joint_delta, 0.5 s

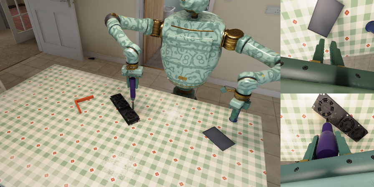R joints 121 43 -121 107 126 -85 68, 479 -219 213, 0 0 -100, 23 -97 0, 37. L joints 79 64 -75 108 117 -110 146, 457 335 171, 0 0 -100, -93 38 0, 15. Torso joints 308. Base. Camera 1306 205 821, -74 -34 -58, -42 91 1

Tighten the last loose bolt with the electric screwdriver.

R498501499503495503502490 L500501500501500500500500 B500500500
